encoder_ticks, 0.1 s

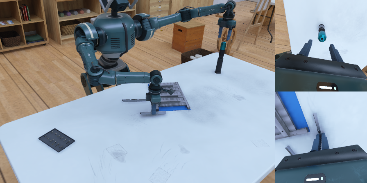R joints 71 20 -79 77 -108 90 -2, 521 -82 783, 0 0 -100, 85 -53 0, 6. L joints 127 73 -110 51 -91 108 -115, 392 654 1031, 1 -1 -100, 100 -2 1, 58. Torso joints 311. Base. Camera 1356 -873 1575, -67 54 -50, 62 79 3
2860,2277,1150,2926,819,3075,2020,6,3490,2883,798,2630,1014,3281,736,58,311,0,0,2048

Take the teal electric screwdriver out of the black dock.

2863,2278,1151,2928,821,3078,2021,0,3506,2862,763,2590,1017,3273,716,58,309,0,0,2048
